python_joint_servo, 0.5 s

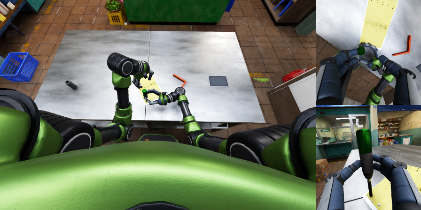R joints -14 3 77 91 -108 -12, 423 101 887, 16 98 8, 99 -16 -1, 23, tips 0 -24 145, 12 16 146, -12 17 146. L joints -12 7 141 24 -107 157, 441 101 1028, 11 -2 -99, 64 -76 9, 49, tips 0 34 146, 12 -32 146, -12 -33 147. Torso joints 597. Base. Camera 89 3 1577, 36 2 -93, 6 -100 0
right.servo_j([-0.236, 0.046, 1.351, 1.581, -1.877, -0.208])
right.gripper.move(0.023)
right.move_thumb(0.000, -0.024, 0.145)
right.move_index(0.012, 0.016, 0.146)
right.move_middle(-0.012, 0.017, 0.146)
left.servo_j([-0.212, 0.126, 2.469, 0.417, -1.869, 2.731])
left.gripper.move(0.049)
left.move_thumb(0.000, 0.034, 0.146)
left.move_index(0.012, -0.032, 0.146)
left.move_middle(-0.012, -0.033, 0.147)
torso.move(0.597)
base.move(0.000, 0.000, 0.000)

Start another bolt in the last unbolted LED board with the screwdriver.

right.servo_j([-0.236, 0.046, 1.351, 1.582, -1.877, -0.208])
right.gripper.move(0.008)
right.move_thumb(0.000, -0.004, 0.138)
right.move_index(0.012, 0.000, 0.140)
right.move_middle(-0.012, 0.001, 0.140)
left.servo_j([-0.205, -0.030, 2.384, 0.359, -1.726, 2.740])
left.move_thumb(0.000, 0.033, 0.145)
